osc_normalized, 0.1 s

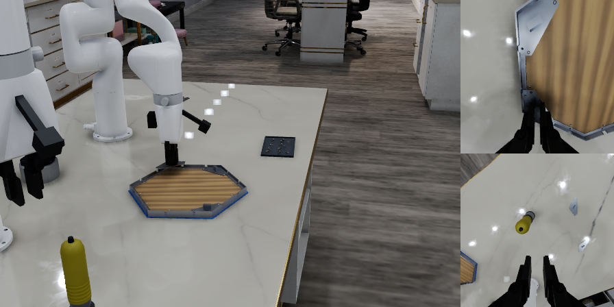R 396 -599 311, 0 0 -100, -52 -85 -1, 18. L 350 86 58, 0 0 -100, 17 -99 0, 7. Camera 814 -1153 620, -22 89 -39, 97 23 -2

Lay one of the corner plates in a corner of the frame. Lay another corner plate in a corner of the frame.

[-0.021, -0.141, -0.031, 0.003, -0.001, -0.039, 0.60, 0.000, 0.000, 0.000, 0.000, 0.000, 0.000, 1.00]
